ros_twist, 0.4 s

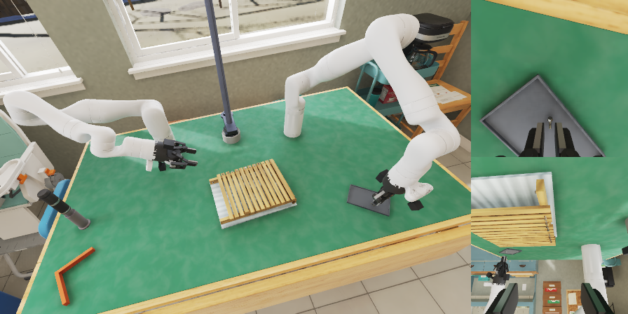R 277 -199 190, 1 87 -50, -100 1 0, 62. L 579 456 56, -9 -1 -100, 21 -98 0, 11. Camera 908 -95 795, -69 8 -72, 21 97 -10

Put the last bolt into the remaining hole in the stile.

right_twist: {linear: {x: 0.000, y: 0.000, z: 0.000}, angular: {x: 0.00, y: 0.00, z: 0.00}}
right_gripper: {position: 0.062}
left_twist: {linear: {x: -0.003, y: 0.002, z: -0.046}, angular: {x: 0.00, y: 0.00, z: 0.00}}
left_gripper: {position: 0.011}
